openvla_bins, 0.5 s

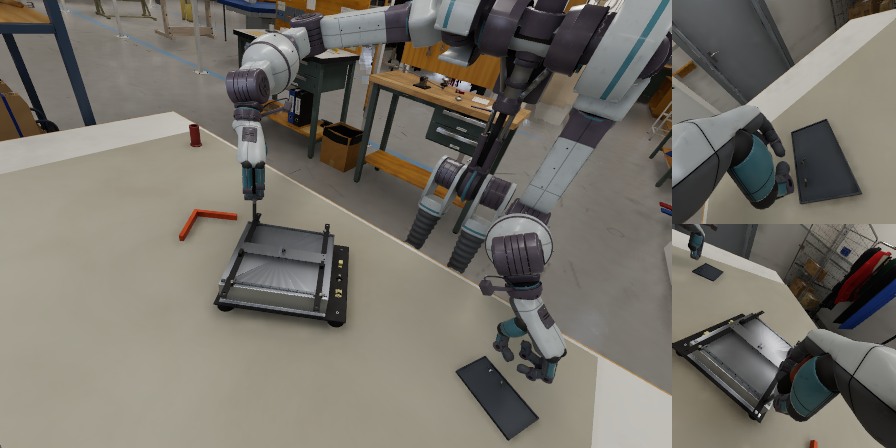R -212 -91 832, -14 77 62, 12 63 -77, 21, tips 20 35 153, 33 76 154, 8 78 154. L 386 304 690, -15 79 59, -64 -54 55, 1, tips 24 -42 133, 27 -74 135, 9 -54 92. Base. Camera 652, 15 -78 -60

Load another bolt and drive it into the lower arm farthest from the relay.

128 129 128 128 128 128 13 130 129 128 129 129 128 128 127 128 128 128 128 128 128 128 2 128 128 128 128 128 128 128 128 128 128 128 128
